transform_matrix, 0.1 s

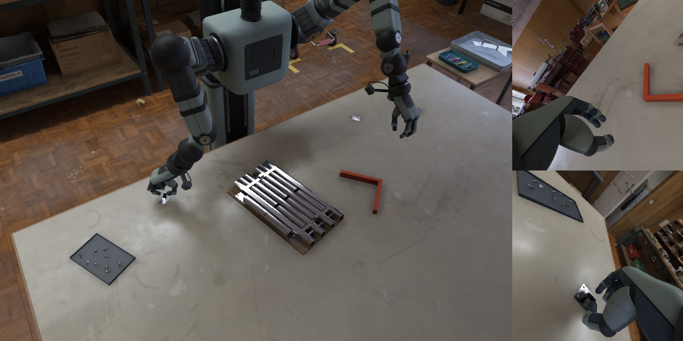R 270 -454 14, 0 0 -100, -59 -81 0, 8, tips 14 25 90, 15 54 92, 5 36 62, -8 34 55. L 537 232 142, -1 0 -100, -100 -1 1, 22, tips 12 -22 104, 19 -56 106, 5 -57 105, -8 -34 55. Base. Camera 1092 -671 939, -58 39 -71, 55 84 1
right matrix: 0.809 -0.588 0.002 0.270 -0.588 -0.809 -0.002 -0.454 0.003 0.001 -1.000 0.014; gripper: 0.008; thumb: 0.014 0.025 0.090; index: 0.015 0.054 0.092; middle: 0.005 0.036 0.062; ring: -0.008 0.034 0.055
left matrix: 0.006 -1.000 -0.008 0.537 -1.000 -0.006 -0.002 0.232 0.002 0.008 -1.000 0.142; gripper: 0.022; thumb: 0.012 -0.022 0.104; index: 0.019 -0.056 0.106; middle: 0.005 -0.057 0.105; ring: -0.008 -0.034 0.055
base: 0.000 0.000 0.000

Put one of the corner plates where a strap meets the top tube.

right matrix: 0.809 -0.588 0.003 0.271 -0.588 -0.809 -0.003 -0.454 0.004 0.000 -1.000 0.003; middle: 0.005 0.037 0.062
left matrix: 0.006 -1.000 -0.008 0.537 -1.000 -0.006 -0.003 0.232 0.003 0.008 -1.000 0.142
